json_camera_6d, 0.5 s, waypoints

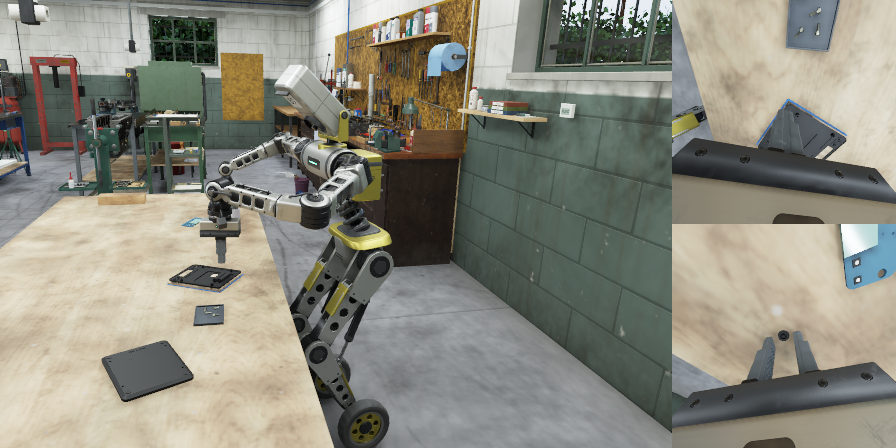R -499 -47 2332, -2 96 28, -95 -11 30, 27. L -338 103 1504, -2 96 27, -100 -1 -5, 0. Base. Camera 1395, 2 -96 -28
{"right": {"position": [-0.499, -0.047, 2.332], "rotation": [-0.320, 0.259, -0.911, -0.947, -0.111, 0.301], "gripper": 0.027}, "left": {"position": [-0.338, 0.103, 1.504], "rotation": [0.047, 0.273, -0.961, -0.999, -0.010, -0.052], "gripper": 0.000}, "base": [0.000, 0.000, 0.000]}

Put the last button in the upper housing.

{"right": {"position": [-0.500, -0.030, 2.336], "rotation": [-0.324, 0.259, -0.910, -0.946, -0.113, 0.305], "gripper": 0.027}, "left": {"position": [-0.338, 0.103, 1.504], "rotation": [0.047, 0.273, -0.961, -0.999, -0.009, -0.051], "gripper": 0.000}, "base": [0.000, 0.000, 0.000]}
